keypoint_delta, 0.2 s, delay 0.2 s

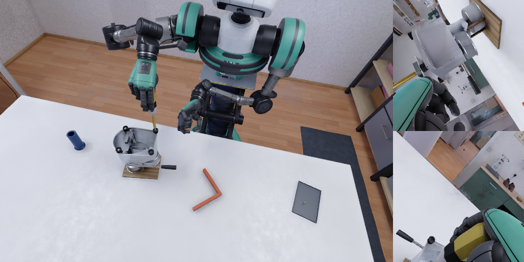R -122 504 483, -4 99 -16, -8 -16 -98, 26, tips 15 24 124, 24 65 125, 7 64 125, -10 44 56, -22 42 51. L 20 680 502, 29 19 -94, 96 -4 29, 2, tips 17 -34 106, 19 -60 107, 7 -44 74, -10 -41 66, -21 -39 59. Base. Camera 851, 4 80 60, 100 -5 0

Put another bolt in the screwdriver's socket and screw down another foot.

R500504503499497485502502514t503528491i498484495m500490496r500500500l500500500 L500500500496500499505500502t500500500i500500500m500500500r500500500l500500500 B500500500
